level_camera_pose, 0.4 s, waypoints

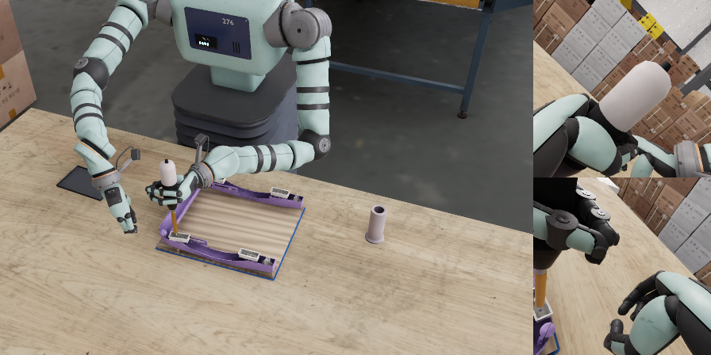R -302 1017 1031, 26 96 12, 22 6 -97, 2, tips 15 29 91, 15 50 92, 6 36 62. L -260 929 1055, -99 -2 -15, -15 -6 99, 0, tips 13 -31 102, 17 -37 103, 4 -35 101. Base. Camera 1132, 0 64 77, 100 -1 0
R424754508526596512522506403002t500500500i500500500m500500500 L435732514401498485485494599000t500500500i500500500m500500500 B500500500

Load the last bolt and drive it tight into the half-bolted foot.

L435734514401499485485494599000t506483494i497522486
